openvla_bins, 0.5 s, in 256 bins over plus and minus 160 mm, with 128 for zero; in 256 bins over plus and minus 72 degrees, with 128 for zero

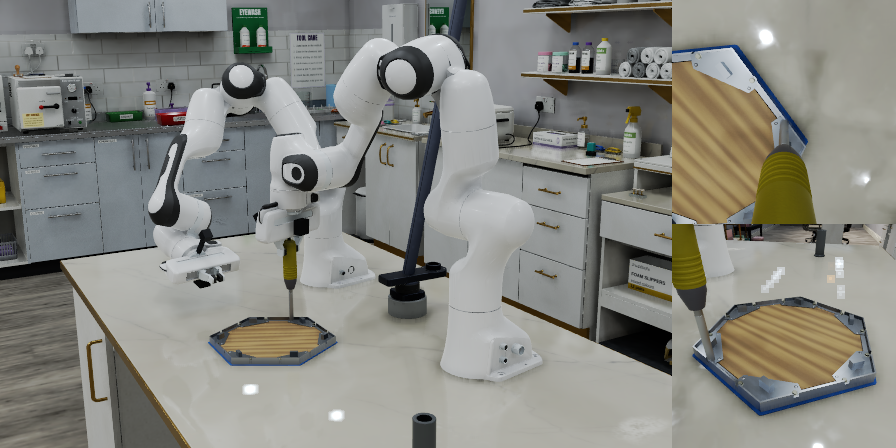R -309 140 2056, 62 41 -66, -77 16 -62, 9. L -117 61 1962, -1 97 25, 62 -19 77, 34. Camera 707, -2 -97 -23

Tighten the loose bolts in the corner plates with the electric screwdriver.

128 128 128 128 128 128 31 128 124 127 128 128 128 86
